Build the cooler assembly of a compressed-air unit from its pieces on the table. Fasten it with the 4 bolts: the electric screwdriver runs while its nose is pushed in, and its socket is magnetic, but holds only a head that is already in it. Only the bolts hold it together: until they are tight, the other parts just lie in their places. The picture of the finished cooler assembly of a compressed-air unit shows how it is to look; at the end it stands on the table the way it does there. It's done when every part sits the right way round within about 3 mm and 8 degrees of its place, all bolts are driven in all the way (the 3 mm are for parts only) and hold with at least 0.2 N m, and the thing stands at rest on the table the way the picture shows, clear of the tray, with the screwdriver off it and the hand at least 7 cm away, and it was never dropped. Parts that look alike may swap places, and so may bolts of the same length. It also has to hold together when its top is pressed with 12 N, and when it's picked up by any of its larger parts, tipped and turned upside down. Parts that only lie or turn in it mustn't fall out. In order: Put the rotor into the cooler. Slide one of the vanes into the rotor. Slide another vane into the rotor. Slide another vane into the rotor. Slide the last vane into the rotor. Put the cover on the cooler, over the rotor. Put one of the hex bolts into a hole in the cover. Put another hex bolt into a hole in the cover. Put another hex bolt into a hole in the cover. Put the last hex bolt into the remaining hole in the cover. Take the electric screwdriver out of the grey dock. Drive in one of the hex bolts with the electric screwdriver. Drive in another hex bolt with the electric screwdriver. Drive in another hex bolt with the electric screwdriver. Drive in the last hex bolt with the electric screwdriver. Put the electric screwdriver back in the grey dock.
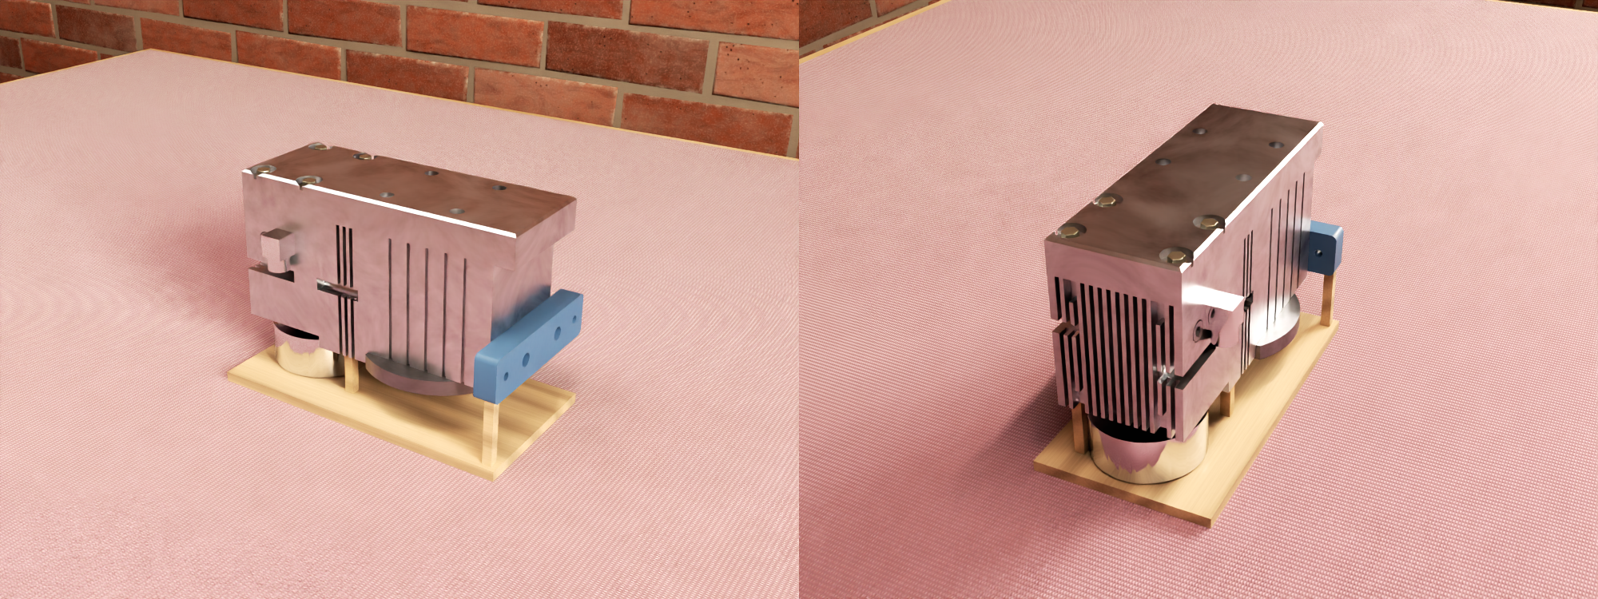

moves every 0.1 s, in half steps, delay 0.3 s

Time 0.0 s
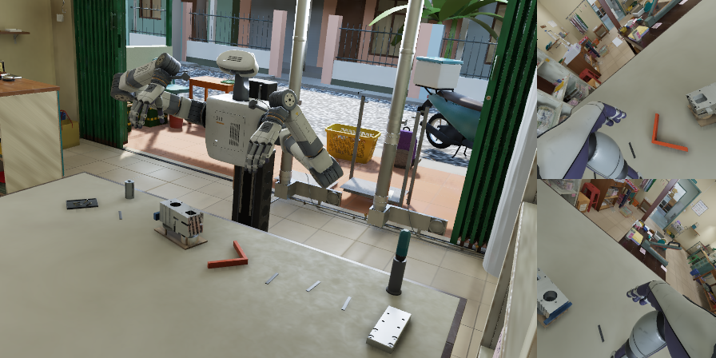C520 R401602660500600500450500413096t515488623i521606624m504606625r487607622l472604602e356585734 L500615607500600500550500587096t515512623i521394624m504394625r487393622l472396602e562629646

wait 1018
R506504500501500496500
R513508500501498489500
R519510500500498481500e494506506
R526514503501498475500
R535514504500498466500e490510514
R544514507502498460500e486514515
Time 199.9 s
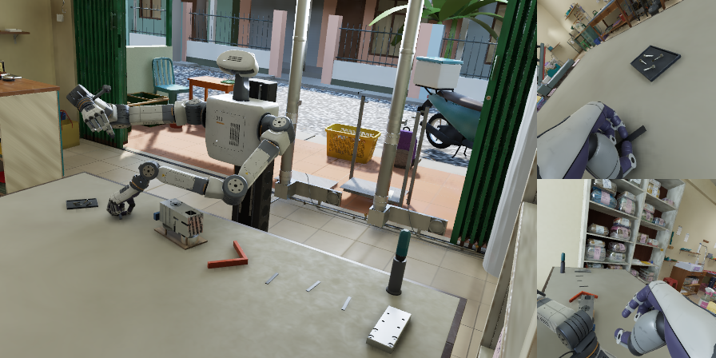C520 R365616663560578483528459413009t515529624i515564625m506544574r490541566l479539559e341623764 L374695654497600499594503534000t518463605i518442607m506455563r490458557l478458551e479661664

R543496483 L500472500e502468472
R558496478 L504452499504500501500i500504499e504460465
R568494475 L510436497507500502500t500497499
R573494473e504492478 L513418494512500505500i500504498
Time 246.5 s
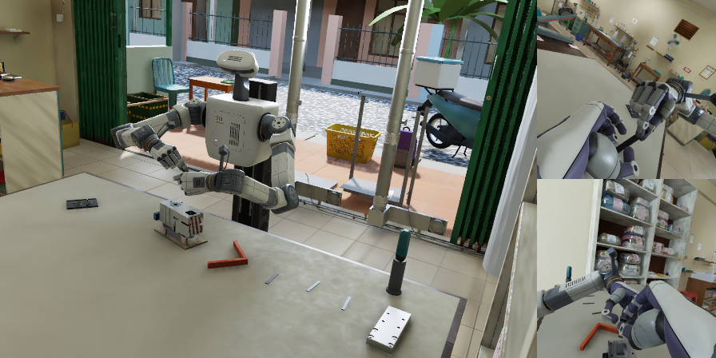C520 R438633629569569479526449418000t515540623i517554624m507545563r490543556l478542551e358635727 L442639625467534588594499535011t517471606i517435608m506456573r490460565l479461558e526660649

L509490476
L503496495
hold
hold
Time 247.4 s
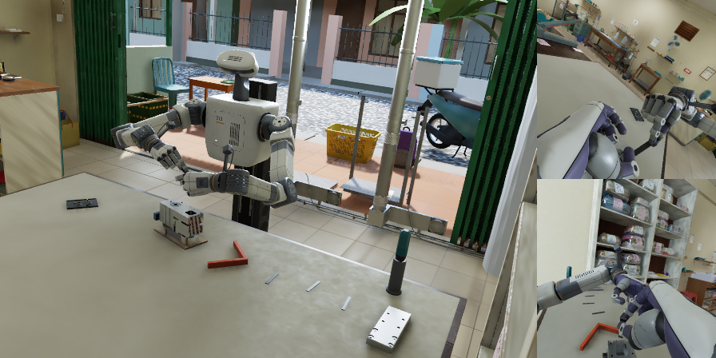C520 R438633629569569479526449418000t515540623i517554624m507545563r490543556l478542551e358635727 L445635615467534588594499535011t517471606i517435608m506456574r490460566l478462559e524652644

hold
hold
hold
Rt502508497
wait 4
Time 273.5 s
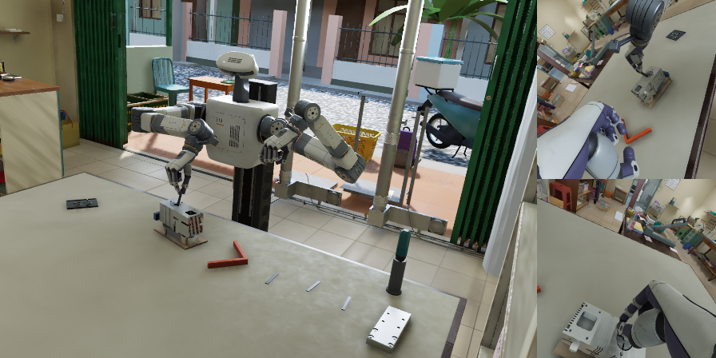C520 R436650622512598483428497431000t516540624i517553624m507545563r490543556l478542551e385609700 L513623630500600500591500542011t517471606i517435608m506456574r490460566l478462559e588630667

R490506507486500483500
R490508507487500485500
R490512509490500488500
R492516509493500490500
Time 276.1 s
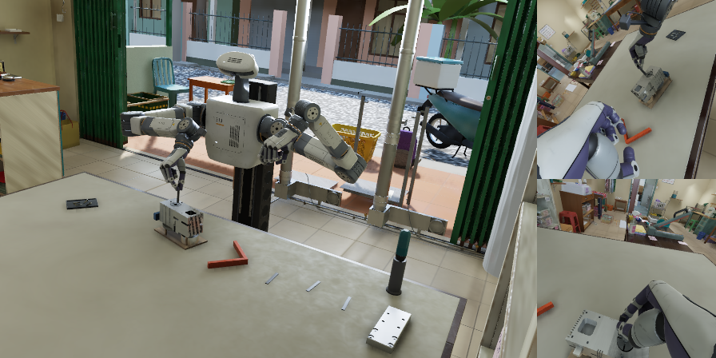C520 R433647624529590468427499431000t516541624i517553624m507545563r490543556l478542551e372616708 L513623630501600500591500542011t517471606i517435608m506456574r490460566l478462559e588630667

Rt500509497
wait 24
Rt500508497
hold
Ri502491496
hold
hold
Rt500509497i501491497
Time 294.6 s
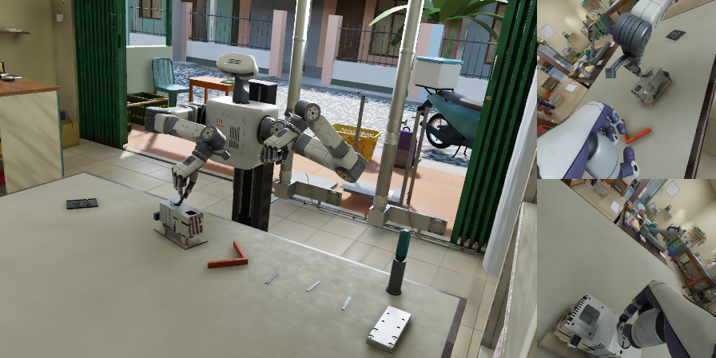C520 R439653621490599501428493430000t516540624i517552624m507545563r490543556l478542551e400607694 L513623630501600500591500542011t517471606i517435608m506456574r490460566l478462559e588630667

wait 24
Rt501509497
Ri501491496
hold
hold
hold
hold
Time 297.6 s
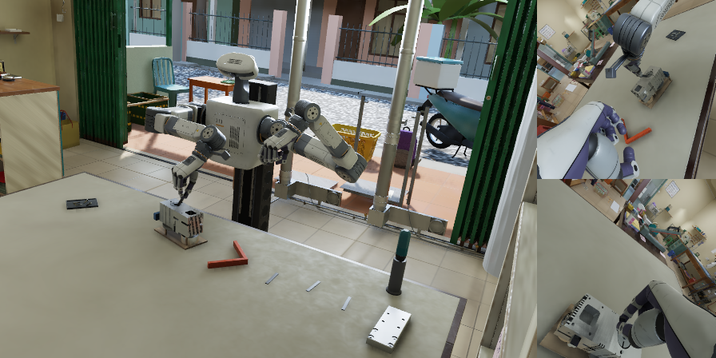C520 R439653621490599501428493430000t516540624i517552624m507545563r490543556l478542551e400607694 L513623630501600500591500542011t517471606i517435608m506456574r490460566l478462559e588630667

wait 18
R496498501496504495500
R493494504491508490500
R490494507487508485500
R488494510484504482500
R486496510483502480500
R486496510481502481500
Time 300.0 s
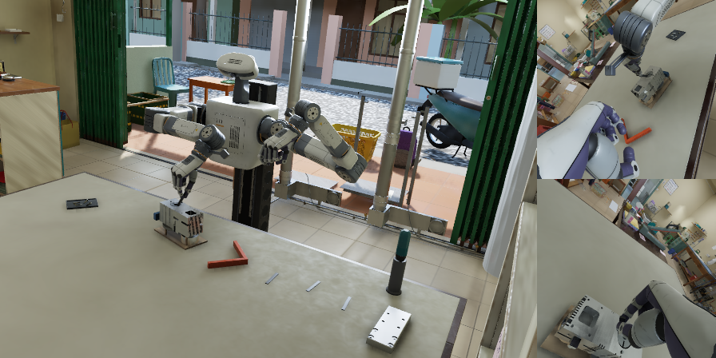C520 R438652621494600497426494433000t516540624i517552624m507545563r490543556l478542551e396608695 L513623630501600500591500542011t517471606i517435608m506456574r490460566l478462559e588630667

R488496510481500481500
R490498509483500480500
R490502509484500482500e457514524
R490504509485500484500
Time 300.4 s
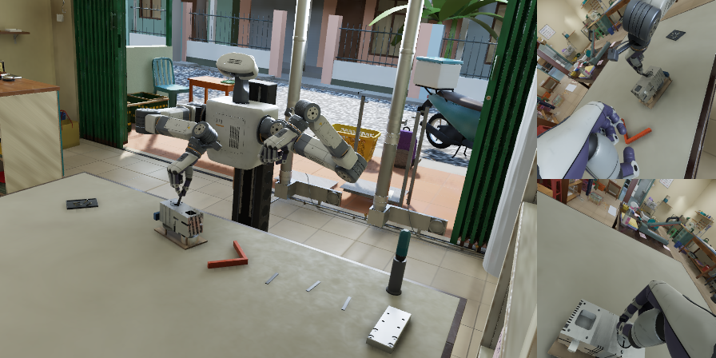C520 R436651622508598484424496435000t516540624i517552624m507545563r490543556l478542551e386611700 L513623630500600500591500542011t517471606i517435608m506456574r490460566l478462559e588630667

R491504511486500483500
R491504511486500483500
R490504509487500485500
R490508507488500487500
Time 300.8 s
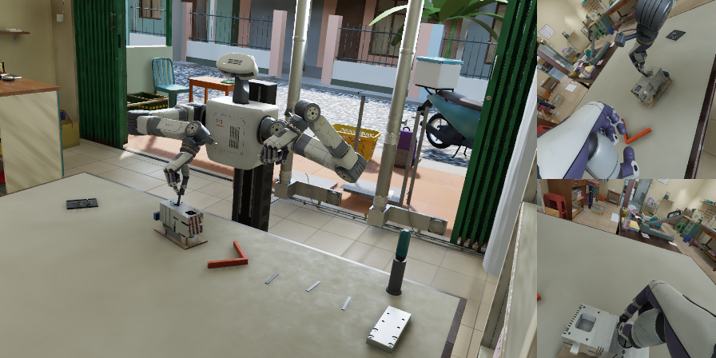C520 R435651624520594473424498435000t516540624i517552624m507545563r490543556l478542551e377615704 L513623630501600500591500542011t517471606i517435608m506456574r490460566l478462559e588630667

R494508506491500490500
R495512506493500492500
R497510503494500494500
R497512503494500495500
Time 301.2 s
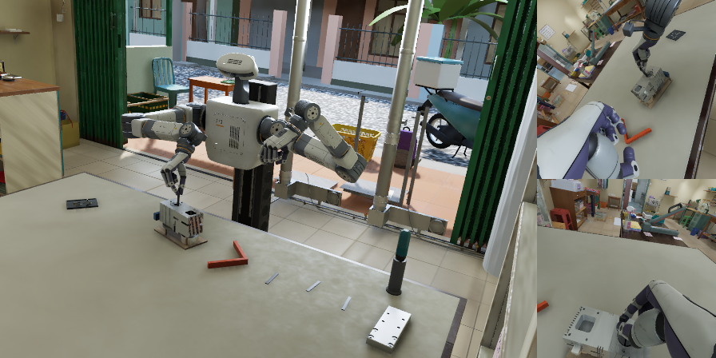C520 R433652625528590466423500436000t516540624i517552624m507545563r490543556l478542551e372618708 L513623630501600500591500542011t517471606i517435608m506456574r490460566l478462559e588630667

R496512501497500497500
R498512501497500497500
R500510500
R500510500
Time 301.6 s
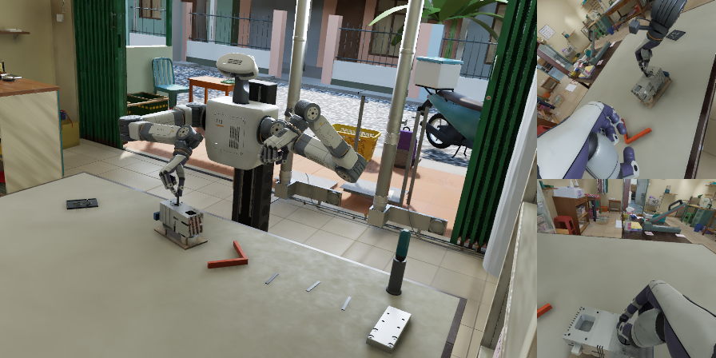C520 R432655626533586461423500436000t516540624i517552624m507545563r490543556l478542551e369622711 L513623630501600500591500542011t517471606i517435608m506456574r490460566l478462559e588630667

R502510499
R502510499502500501500
R501510498503500503500
R501510498503500503500
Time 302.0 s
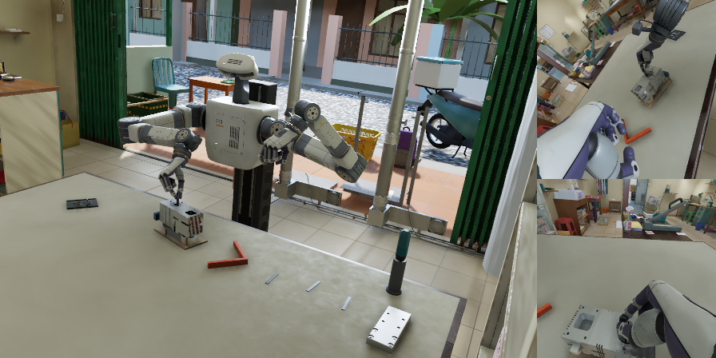C520 R432657626534585460424500436000t516540624i517552624m507545563r490543556l478542551e369624711 L513623630501600500591500542011t517471606i517435608m506456574r490460566l478462559e588630667

R502510499
R500512500502500501500
R500512500e500498500
R500512500
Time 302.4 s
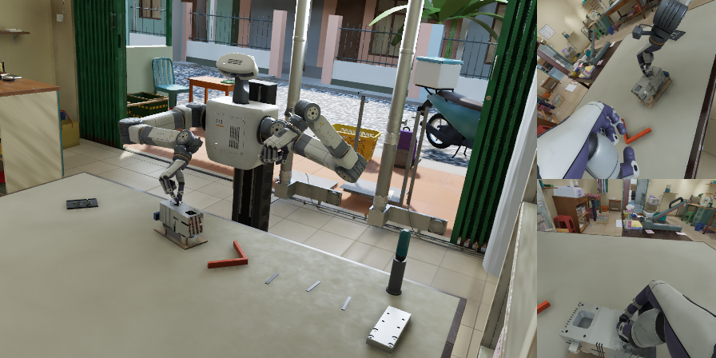C520 R433659626533587462424500436000t516540624i517552624m507545563r490543556l478542551e370624710 L513623630501600500591500542011t517471606i517435608m506456574r490460566l478462559e588629667

R500508500
R500508500
hold
R500502500501500502500
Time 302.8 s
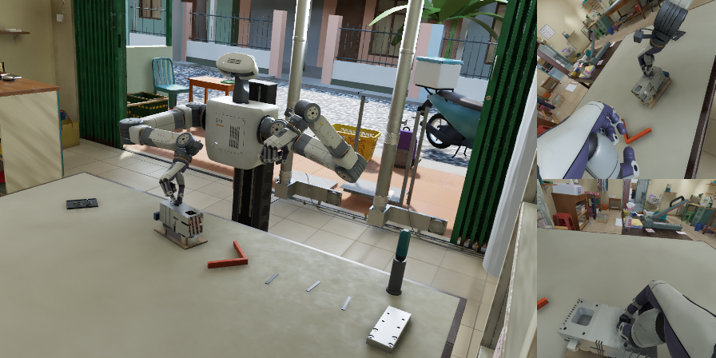C520 R433661626532587463424501436000t516540624i517552624m507545563r490543556l478542551e370625710 L513623630501600500591500542011t517471606i517435608m506456574r490460566l478462559e588630667

hold
Rt500509497
hold
hold
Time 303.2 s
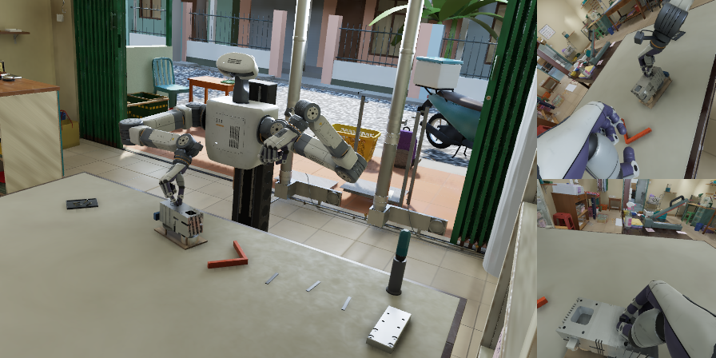C520 R433662626531587463424500436000t516540624i517552624m507545563r490543556l478542551e370625710 L513623630501600500591500542011t517471606i517435608m506456574r490460566l478462559e588630667

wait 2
Rt500506498i501494498
Rt500502499i500498499
Rt500499500i500501500
Rt500496500i500503500
Rt500495500i499504500
Rt500496500
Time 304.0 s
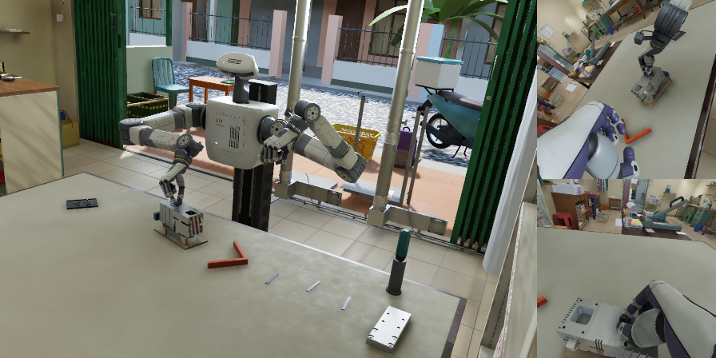C520 R433662626531587463424500436000t516540624i517553624m507545563r490543556l478542551e370625710 L513623630501600500591500542011t517471606i517435608m506456574r490460566l478462559e588630667

hold
Rt500498500i500501500
R500498500t499495500i499503500m500500502r500499502l500499501
R500490500t499496501i499505501m500500504r500500504l501497503
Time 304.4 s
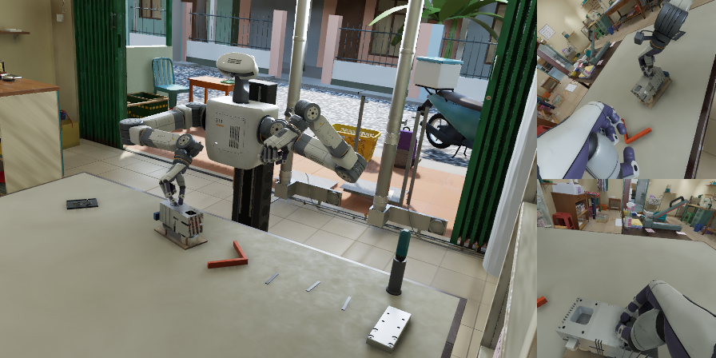C520 R433662626531587463424500436000t516536624i516556624m507545563r490543556l478542551e370625710 L513623630501600500591500542011t517471606i517435608m506456574r490460566l478462559e588630667

R500478500t499495501i499506501m500500505r500499504l500499504
R502464499m500499507r500497504l500499503
R502456499i500503500m500500504r500498504l500501504
R500456500r500499505
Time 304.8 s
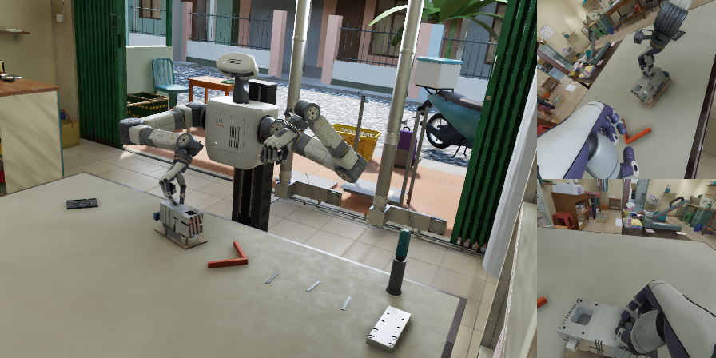C520 R432660626531587463424500436007t516531624i515561625m507545567r490542560l478540554e370624710 L513623630501600500591500542011t517471606i517435608m506456574r490460566l478462559e588630667

R498462501m499500502e498476501
R498478501l500500501
R500494500r500500501
Rm500500502l500499501
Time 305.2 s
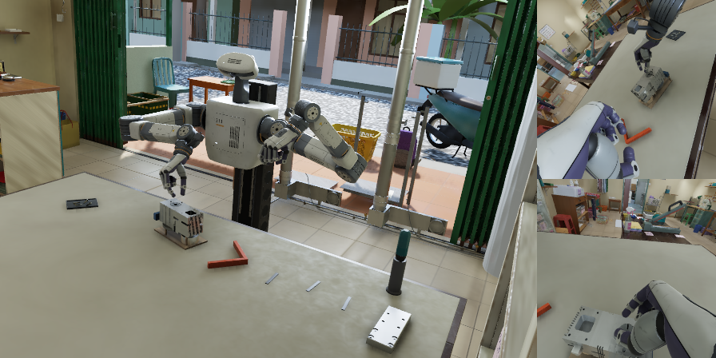C520 R433652626531587463424500436010t515529625i515564625m507545571r490540564l478540557e371621709 L513623630501600500591500542011t517471606i517435608m506456574r490460566l478462559e588630667

Rl501499502
Rl501499501
hold
hold
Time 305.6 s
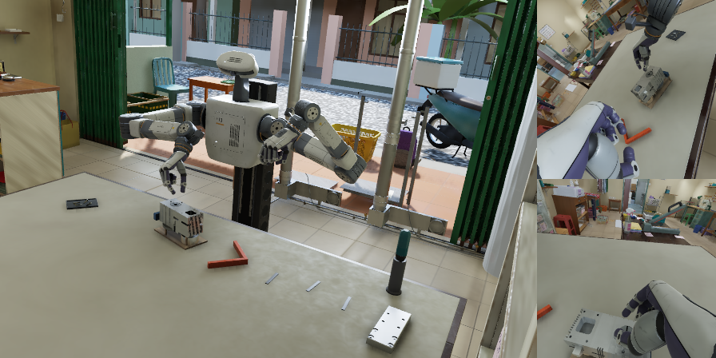C520 R433651626531587463424500436010t515529625i516565625m506544574r490540566l479539559e371619709 L513623630501600500591500542011t517471606i517435608m506456574r490460566l478462559e588630667

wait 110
R500498500
R500494500 L500494500
R500484500e498484501 L500484500e500484500
R500472500e498470501 L500470500e498474501
R500460500e499458502 L500460500e498464501
R501454502e498454501 L500454500e500454500
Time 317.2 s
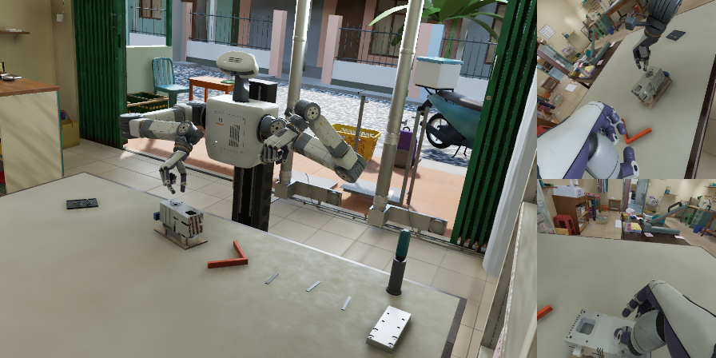C520 R433649626531588463424500436010t515529625i516565625m506544574r490540566l479539559e371618709 L513622630501600500591500542011t517471606i517435608m506456574r490460566l478462559e588629667

R500444500e498446501 L500446500e500444500
R500436500e498436501 L500436500e500436500
R500430500e498428501 L500428500e498430501
R500426500e499426502 L500426500e498428501
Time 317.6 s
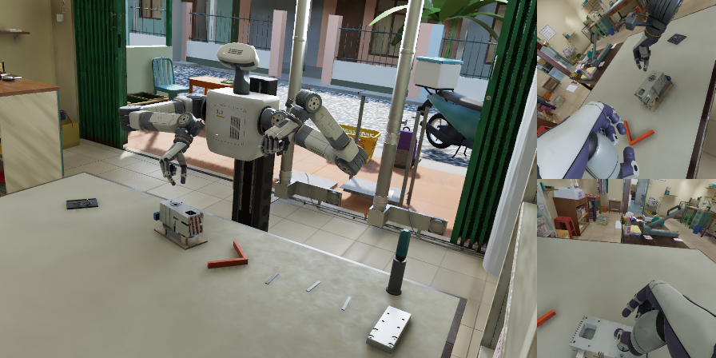C520 R433641626531587463424500436010t515529625i516565625m506544574r490540566l479539559e371611709 L513614630501600500591500542011t517471606i517435608m506456574r490460566l478462559e588622667

R500424500e499424502 L500424500e497426503
R500424500e499424502 L500424500e495426506
R500424500e499424502 L500424500e495426506
R500428500e499428502 L500428500e494430506
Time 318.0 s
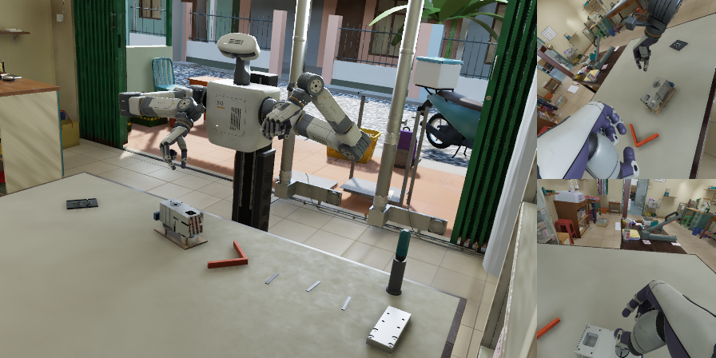C520 R433624626531587463424500436010t515529625i516565625m506544574r490540566l479539559e370593709 L513597630501600500591500542011t517471606i517435608m506456574r490460566l478462559e588604666

R500434500e498434501 L498434501e494434508
R500442500e498442501 L499440498e495440510
R500450500e498448501 L499448498e495450510
R499458498 L500460500e492460509
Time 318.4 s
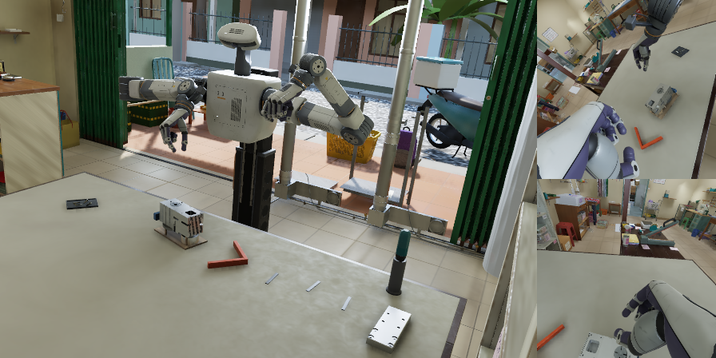C520 R433611626531587463424500436010t515529625i516565625m506544574r490540566l479539559e371581710 L513584630501600500591500542011t517471606i517435608m506456574r490460566l478462559e588592666

R499468498 L498470501e492470509
R500480500 L500480500e494480508
Re498498501 Le494492508
hold
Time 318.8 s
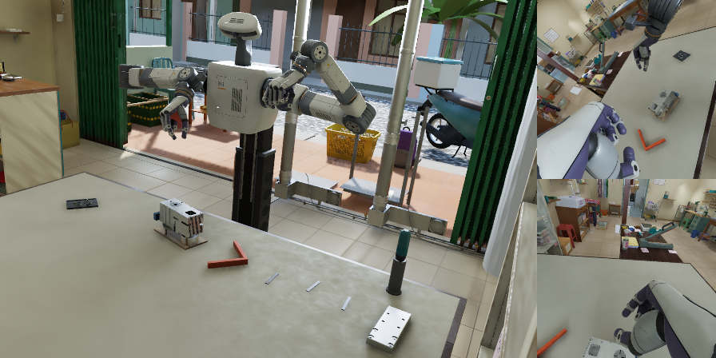C520 R433601626531588463424500436010t515529625i516565625m506544574r490540566l479539559e371570710 L513574630500600500591500542011t517471606i517435608m506456574r490460566l478462559e588581666

hold
hold
hold
hold
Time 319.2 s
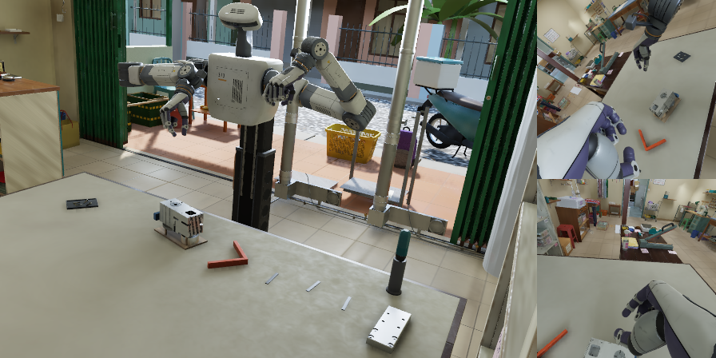C520 R433599626531587463424500436010t515529625i516565625m506544574r490540566l479539559e370567709 L513572630500600500591500542011t517471606i517435608m506456574r490460566l478462559e588579666

hold
hold
hold
hold
hold
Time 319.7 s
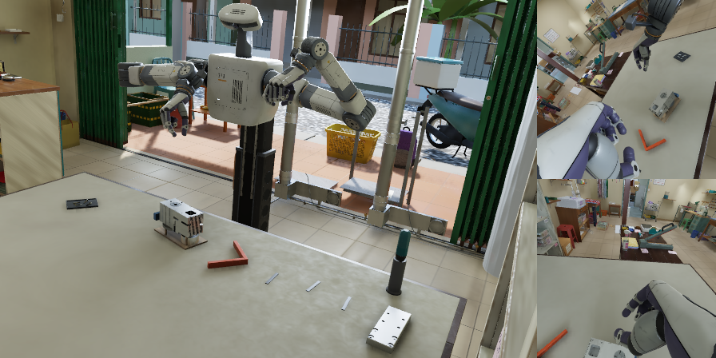C520 R433599626531587463424500436010t515529625i516565625m506544574r490540566l479539559e370568709 L513572630500600500591500542011t517471606i517435608m506456574r490460566l478462559e588579666

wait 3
B500503500
B500514500
B500530501
B500543501
B500547501
B500541501
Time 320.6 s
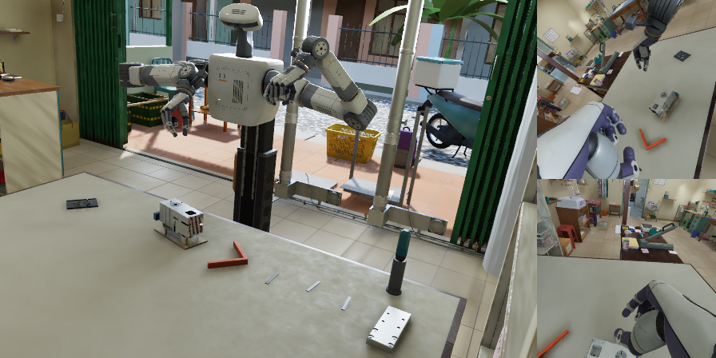C520 R436599624532587463424500436010t515529625i516565625m506544574r490540566l479539559e375568707 L517571628501600499591499542011t517471606i517435608m506456574r490460566l478462559e593579663

B500527501
hold
hold
hold
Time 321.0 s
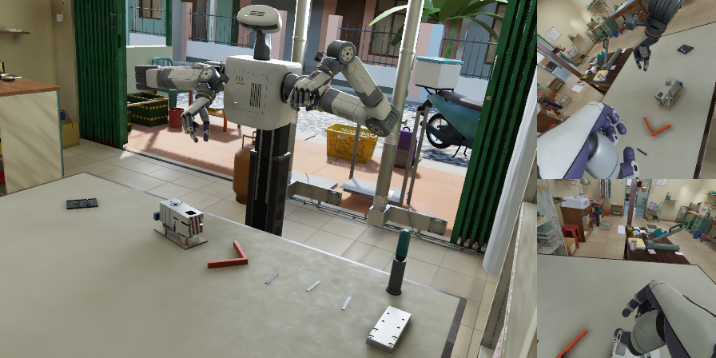C520 R454600614531588464424500435010t515529625i516565625m506544574r490540566l479539559e388568699 L535573618500600500590500543011t517471606i517435608m506456574r490460566l478462559e606579657

hold
hold
hold
hold
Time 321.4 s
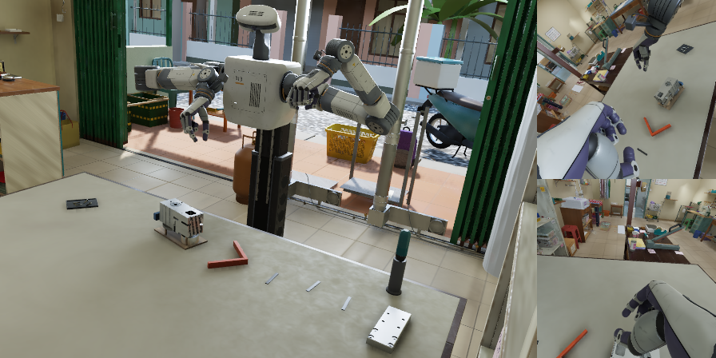C520 R451599615532587463424500435010t515529625i516565625m506544574r490540566l479539559e390567698 L532571619501600499591499542011t517471606i517435608m506456574r490460566l478462559e608579655

hold
hold
hold
hold
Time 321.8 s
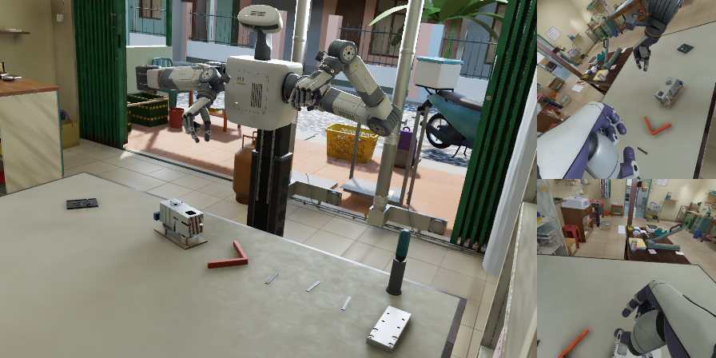C520 R453599614532587463424500435010t515529625i516565625m506544574r490540566l479539559e390568698 L533572619500600500590500543011t517471606i517435608m506456574r490460566l478462559e608579655

hold
hold
hold
hold
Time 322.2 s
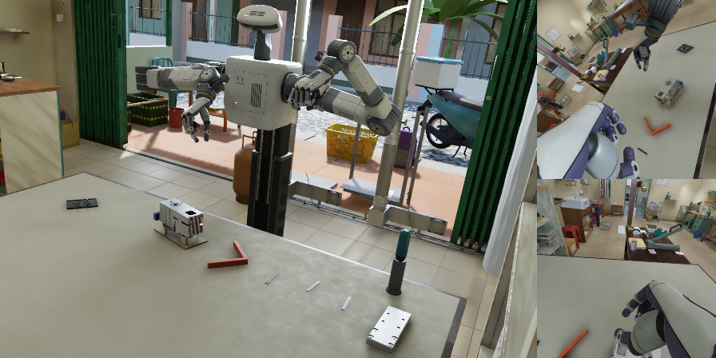C520 R453599614531587463424500435010t515529625i516565625m506544574r490540566l479539559e390568698 L534572619500600500591500543011t517471606i517435608m506456574r490460566l478462559e608579655

hold
hold
hold
hold
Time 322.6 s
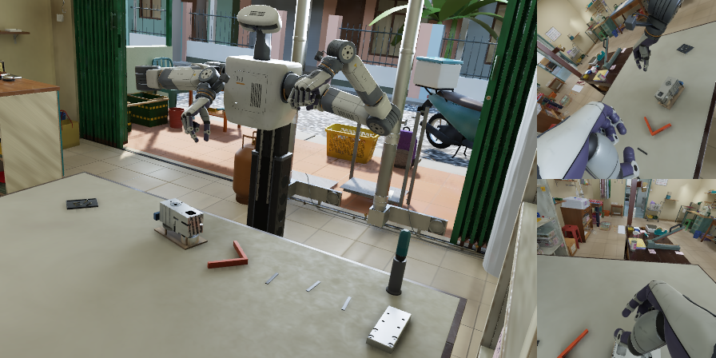C520 R453599614532587463424500435010t515529625i516565625m506544574r490540566l479539559e390568698 L533572619501600500591500543011t517471606i517435608m506456574r490460566l478462559e608579655

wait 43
R496502501 L499502498500498500500t500499500i500501500
R487504506504500499500 L501510496500494500500
R474508512506500500500 L503522489500488500500
R458512519511498501500 L504538480500480500500
R444518528515498500500 L506554473500472500500
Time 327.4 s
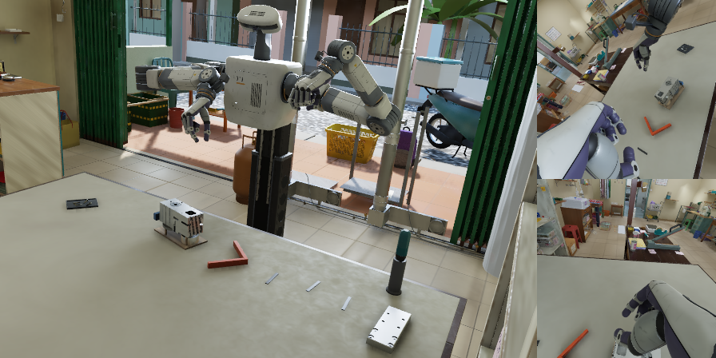C520 R453599615532587463424500435010t515529625i516565625m506544574r490540566l479539559e390568698 L534572619501600500590500543011t517471606i517435608m506456574r490460566l478462559e608579655

R426522533518498499500e455502545 L509566468500466500500
R419524537520498498500 L510570465500464500500
R418524540523498499500 L512572463500462500500
R421524541523498499500 L511570461499460498500
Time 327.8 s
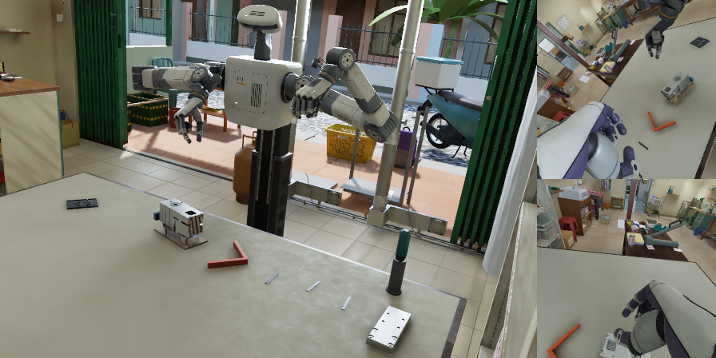C520 R443603620532590471424506435010t515529625i516565625m506544574r490540566l479539559e382569705 L535581614500600500582500557010t517471606i518435608m506456574r490460566l478462559e606590656

R417526542523498499500e463500551 L511576461499460498500
R414524541521498500500 L511574461499460498500e491538526
R413524537521498500500 L510572459500460500500
R419524535521498500500 L510572459498460499500
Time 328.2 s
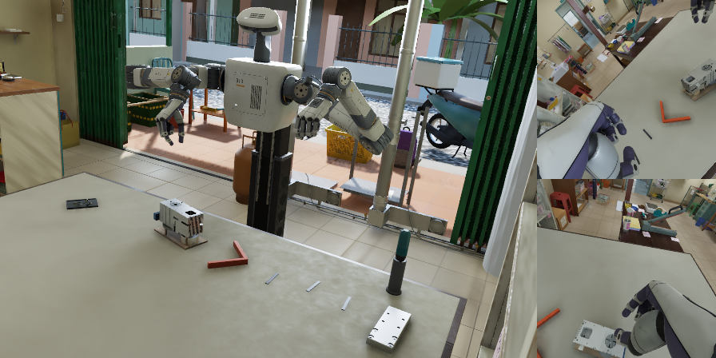C520 R428607627533593484425515435010t515529625i516565625m506544574r490540566l479539559e376570713 L537594607500600501566500575010t517471606i518435608m506456574r490460566l478462559e605599659

R428526532520498498500 L511578461498462499500
R443516526516498499500 L513576460499460498500
R460512519511498501500 L513572460500460500500
R476508511506500500500 L510566459500460500500
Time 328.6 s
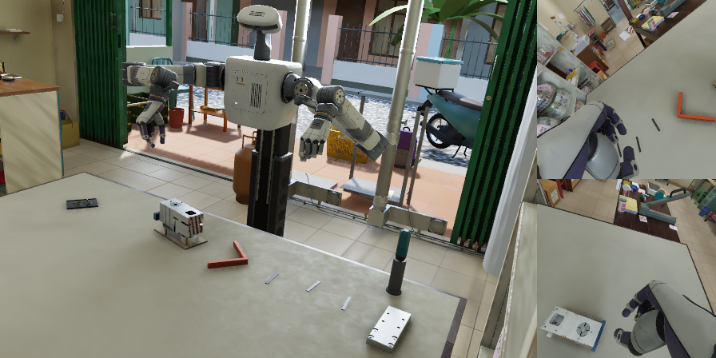C520 R409613637534594501426527438010t515529625i516565625m506544574r490540566l479539559e368569725 L539611598500600500539500592010t517471606i518435608m506456574r490460566l478462559e603608664

R489504505 L509556460498460501500
L509546460498460499500
R500500500 L509536462498462499500
L510528464499462498500
